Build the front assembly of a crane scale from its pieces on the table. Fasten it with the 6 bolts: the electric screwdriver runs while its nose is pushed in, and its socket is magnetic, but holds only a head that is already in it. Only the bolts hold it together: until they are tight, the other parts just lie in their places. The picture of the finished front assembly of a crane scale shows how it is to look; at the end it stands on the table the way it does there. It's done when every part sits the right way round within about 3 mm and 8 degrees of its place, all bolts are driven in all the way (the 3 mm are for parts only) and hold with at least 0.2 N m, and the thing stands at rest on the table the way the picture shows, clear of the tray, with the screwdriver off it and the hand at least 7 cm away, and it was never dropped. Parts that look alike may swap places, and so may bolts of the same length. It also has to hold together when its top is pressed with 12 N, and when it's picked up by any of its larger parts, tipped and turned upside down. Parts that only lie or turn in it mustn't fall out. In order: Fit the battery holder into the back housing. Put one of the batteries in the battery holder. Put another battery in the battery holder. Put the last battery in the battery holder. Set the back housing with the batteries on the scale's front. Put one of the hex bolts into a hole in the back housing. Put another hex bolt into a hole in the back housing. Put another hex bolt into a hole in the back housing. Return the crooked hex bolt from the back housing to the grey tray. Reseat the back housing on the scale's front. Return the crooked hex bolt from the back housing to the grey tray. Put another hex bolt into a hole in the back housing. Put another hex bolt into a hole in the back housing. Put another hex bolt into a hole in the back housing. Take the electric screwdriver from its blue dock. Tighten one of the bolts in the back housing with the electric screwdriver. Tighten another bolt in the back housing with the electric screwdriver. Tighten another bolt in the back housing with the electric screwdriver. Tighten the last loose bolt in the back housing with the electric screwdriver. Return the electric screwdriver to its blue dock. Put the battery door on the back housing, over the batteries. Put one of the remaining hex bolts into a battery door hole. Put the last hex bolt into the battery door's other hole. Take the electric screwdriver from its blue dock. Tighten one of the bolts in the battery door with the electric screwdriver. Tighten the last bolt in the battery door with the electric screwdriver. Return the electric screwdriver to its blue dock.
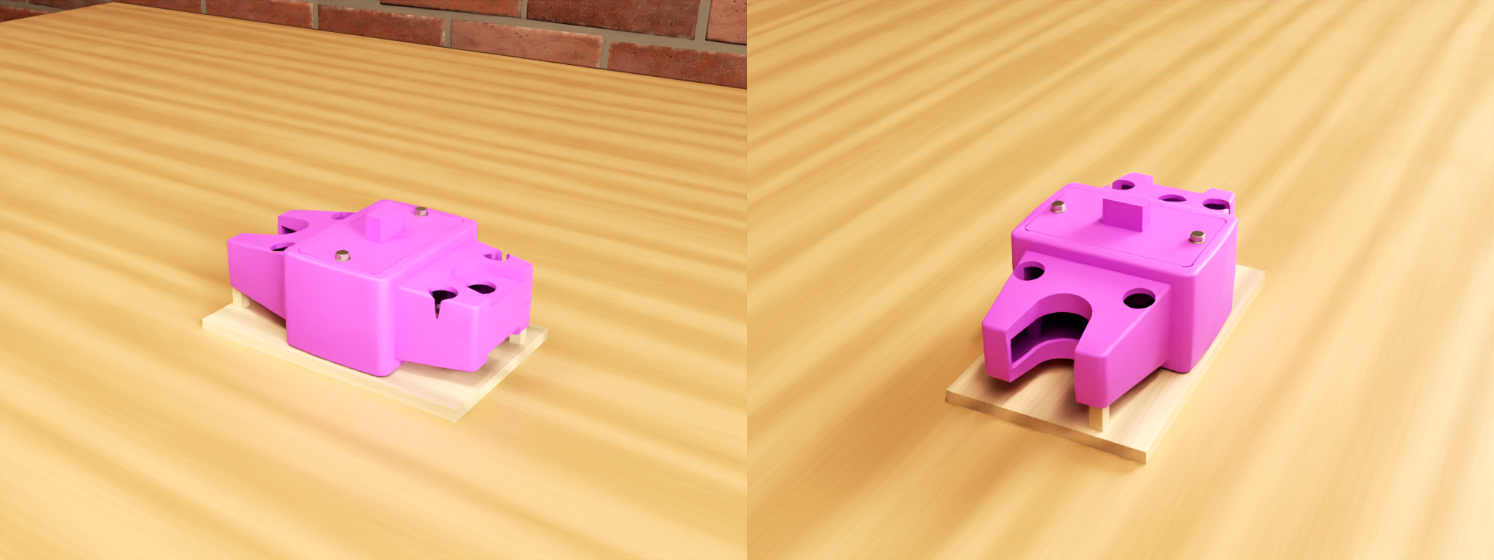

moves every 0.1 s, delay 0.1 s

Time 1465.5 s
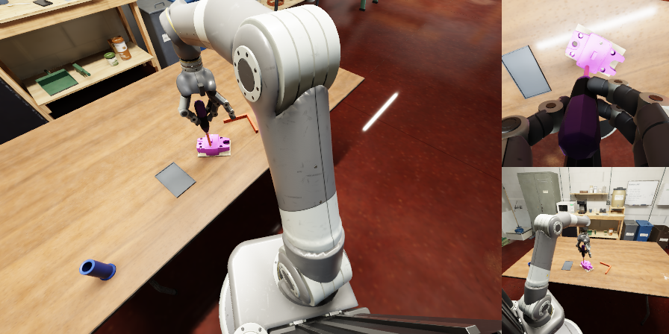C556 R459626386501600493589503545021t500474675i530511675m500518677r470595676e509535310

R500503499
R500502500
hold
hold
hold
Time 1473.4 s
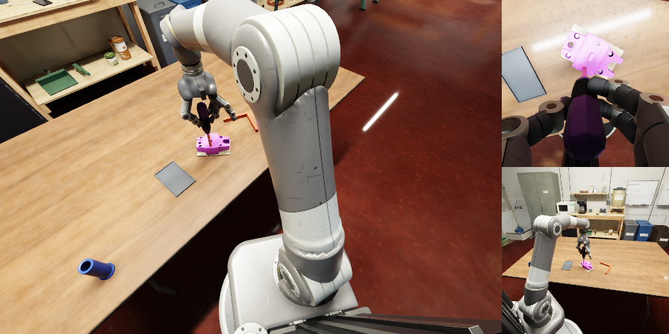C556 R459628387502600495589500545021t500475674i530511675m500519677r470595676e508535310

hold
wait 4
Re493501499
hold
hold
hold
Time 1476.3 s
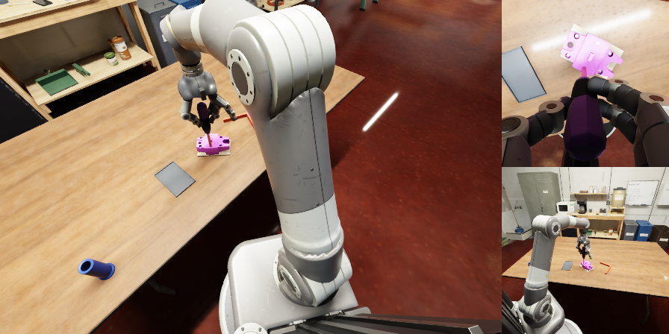C556 R459628387503600495589500545021t500475673i530511675m500520677r470595676e507535309

hold
hold
hold
hold
hold
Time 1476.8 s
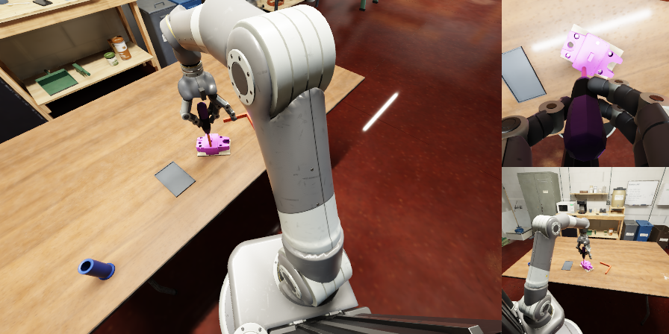C556 R459628387503600495589500545021t500475673i530511675m500520677r470595676e507535309

hold
hold
hold
hold
hold
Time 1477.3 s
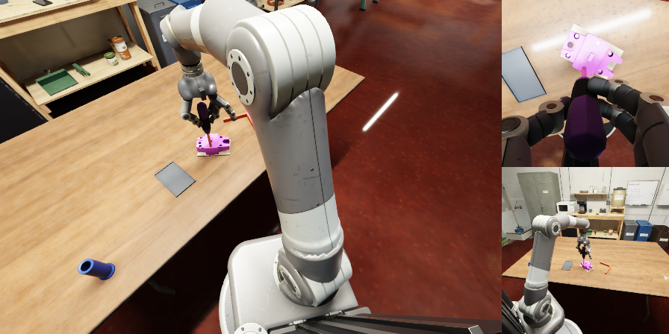C556 R459628387503600495589500545021t500475673i530511675m500520677r470595676e507535309

R498506500499500498500
R495501500499500496500
R489498500500500492500
R483499500501500488500
R478502499501500485500
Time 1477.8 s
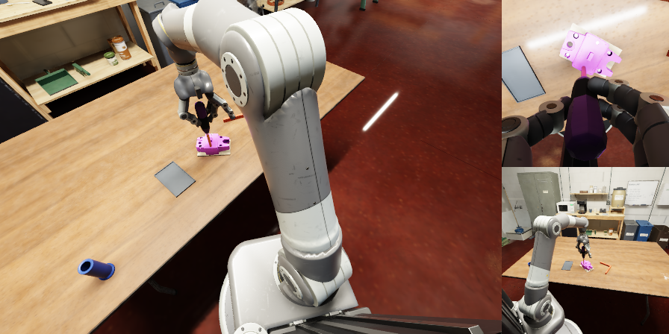C556 R456627387511599495589492545021t500475674i530511675m500520677r470595676e501538311

R477504499500500484500
R477505499500500484500
R477507499501500484500
R480506499501500486500
R488501499501500491500
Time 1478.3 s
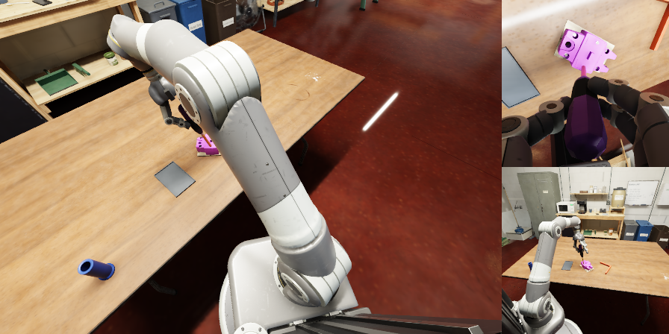C556 R446628386537593496584468544021t500475674i530511675m500520677r470595676e485549316

R495494499
R499485499500500499500m500478491
R502482502500500502500
R506488509500499507500
R513492516499499512500
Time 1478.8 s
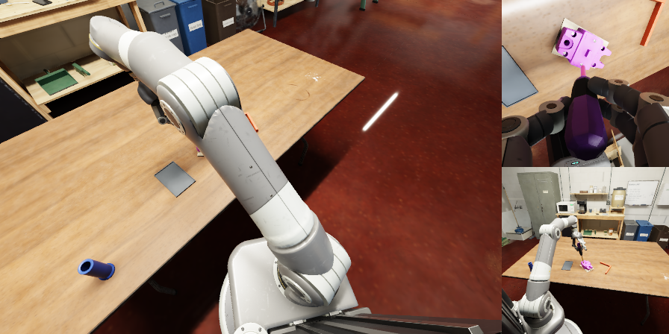C556 R444624387542591497582463544021t500475674i530511675m500520677r470595676e482552317

R519492523498500517500
R521492526499500520500
R521491524499500520500
R517493519499501517500
R511500513500501512500
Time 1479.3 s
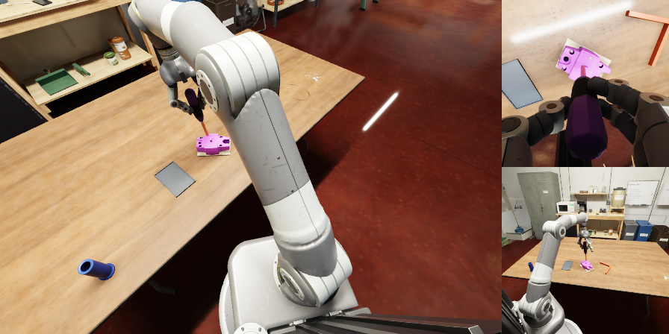C556 R452621398515599494588489546021t500475674i530511675m500520677r470595676e496545320

R505503507501501506500
R501502502
R500499500501500501500
hold
Rm500477491
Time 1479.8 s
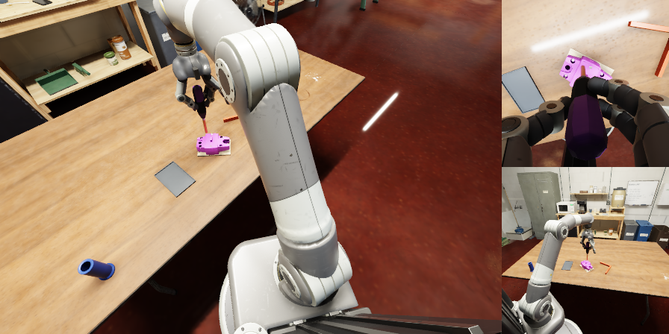C556 R454622401503600495589500545021t500475674i530511675m500520677r470595676e501543321

hold
R500499500
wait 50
Rm500476490
Rt500521492
hold
hold
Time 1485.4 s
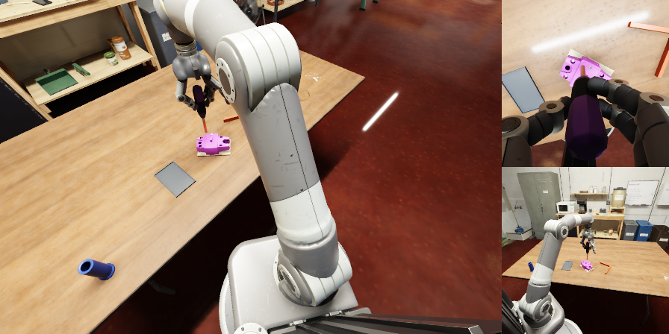C556 R454622401503600495589499545021t500475674i530511675m500519677r470595676e501543321

hold
Rm500477490
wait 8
Ri500487495
hold
hold
hold
hold
hold
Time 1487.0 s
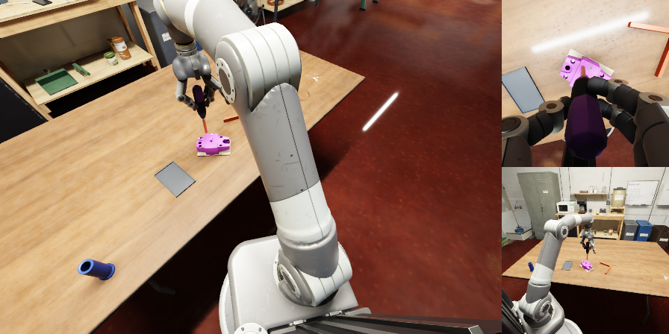C556 R454622401503600495589499545021t500475674i530511676m500519677r470595676e501543321

hold
hold
hold
hold
hold
hold
hold
hold
hold
hold
hold
Ri500487494
hold
hold
hold
hold
hold
hold
hold
hold
hold
hold
hold
hold
hold
hold
hold
hold
hold
hold
hold
hold
hold
hold
hold
hold
hold
hold
hold
hold
hold
hold
hold
hold
hold
hold
hold
hold
hold
hold
hold
hold
hold
hold
hold
hold
hold
hold
hold
hold
hold
hold
hold
hold
hold
hold
hold
hold
hold
hold
Rm500476490
hold
hold
hold
hold
hold
hold
hold
hold
Rt500521492
hold
hold
hold
hold
hold
hold
hold
hold
hold
hold
hold
hold
hold
hold
hold
hold
hold
hold
hold
hold
hold
hold
hold
hold
hold
hold
hold
hold
hold
hold
hold
Ri500487493
hold
Rm500477490
Ri500487494
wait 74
Ri500488495
hold
hold
hold
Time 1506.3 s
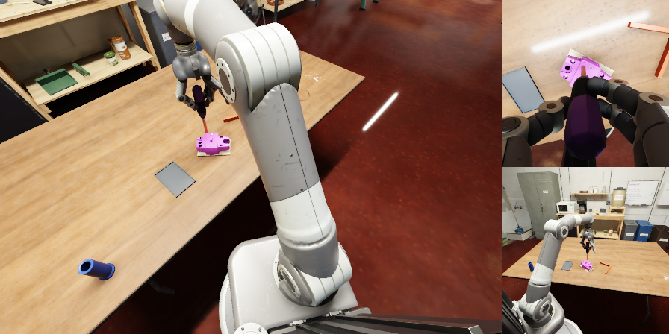C556 R454622401503600495589499545021t500475674i530511676m500519677r470595676e501543321

hold
hold
hold
hold
hold
hold
hold
hold
hold
hold
hold
hold
hold
hold
hold
hold
hold
hold
hold
hold
hold
hold
hold
hold
hold
hold
hold
hold
hold
hold
Rm500476490
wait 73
R502499500
R507501501500500499500
R511503502501500498500
R509505501
R505505500
hold
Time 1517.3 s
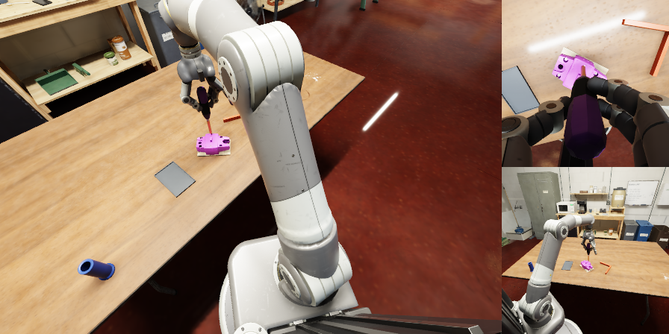C556 R458624402505600496589498545021t500475674i530511676m500519677r470595676e502542320

hold
hold
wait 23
R500499501
hold
hold
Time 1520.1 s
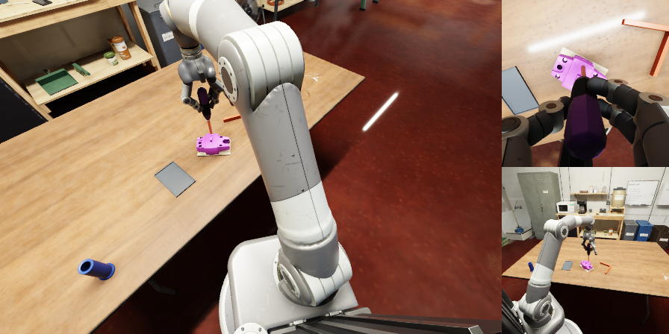C556 R458625402505600496589498545021t500475674i530511676m500519677r470595676e502543320

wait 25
R501498500
R501498499
hold
R500498499
hold
hold
hold
hold
hold
hold
hold
hold
hold
hold
hold
hold
hold
hold
hold
hold
hold
hold
hold
hold
hold
hold
hold
hold
R500499500
R500502500
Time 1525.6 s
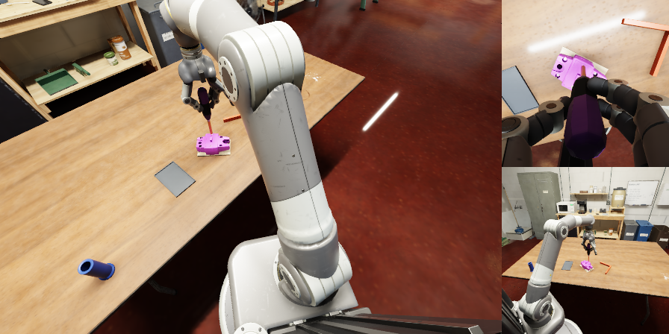C556 R458624402505600496589497545021t500475674i530511676m500519677r470595676e502542320

R500504500e502506500
R500503500
hold
R501500500
hold
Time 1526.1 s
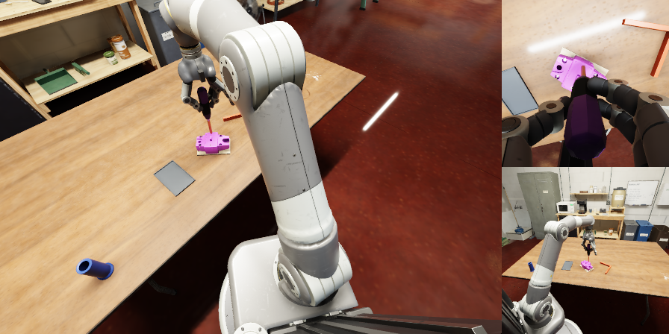C556 R458624402505600496589497545021t500475674i530511676m500519677r470595676e503542320

hold
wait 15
R500501500
R500503500
R500505500
R500505500
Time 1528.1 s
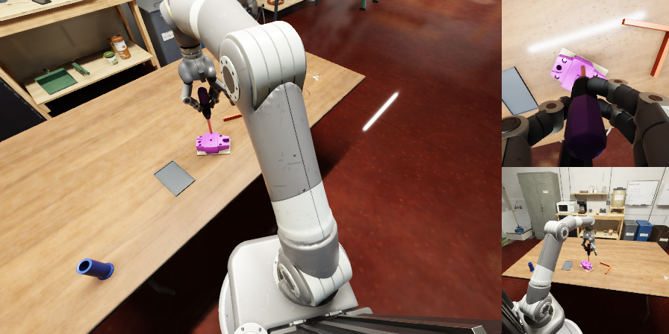C556 R458624402505600496589498545021t500475674i530511676m500519677r470595676e503542321

hold
R500505500
R500506500
hold
R501505499
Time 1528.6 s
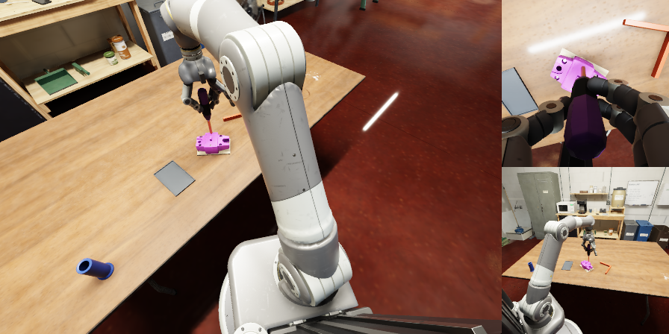C556 R458625403505600496589498545021t500475674i530511676m500519677r470595676e502542321

R501506500
hold
R500506500
hold
hold
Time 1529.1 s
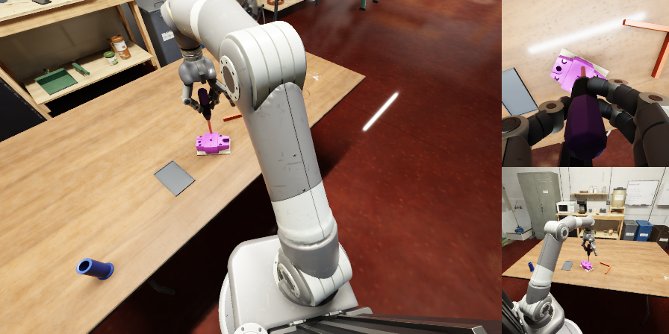C556 R458625403504600496589498545021t500475674i530511676m500519677r470595676e503542321

hold
Re495501499
hold
hold
hold
